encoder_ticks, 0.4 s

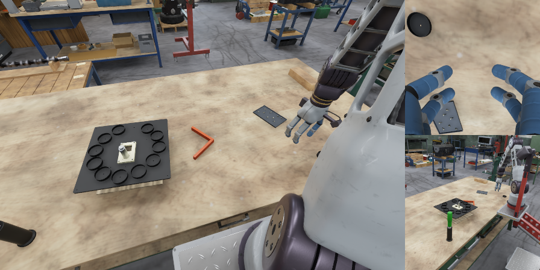R joints 43 27 122 0 30 -146, 615 -310 128, 0 0 -100, -22 98 0, 54, tips 19 -35 146, 18 35 146, -18 35 146, -18 -35 146. Torso joints 405. Base. Head -16 48. Camera 290 168 614, 64 -18 -74, -27 -96 0
2539,2357,3441,2053,2395,383,54,19,-35,146,18,35,146,-18,35,146,-18,-35,146,405,0,0,2048,1867,2594

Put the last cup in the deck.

2653,2406,3361,2051,2424,328,57,19,-37,146,18,37,146,-18,36,146,-18,-36,146,405,0,0,2048,1868,2594
